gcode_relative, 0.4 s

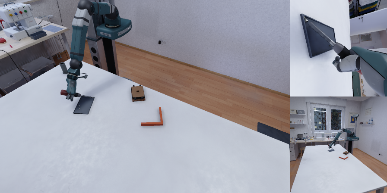R 180 -710 36, -36 -42 -83, 71 -70 4, 0, tips 35 65 102, 20 40 65, 5 40 64. Base. Camera 942 -1101 780, -31 63 -71, 89 46 2

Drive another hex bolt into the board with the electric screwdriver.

M100 (index) -0.9 -0.3 -0.2
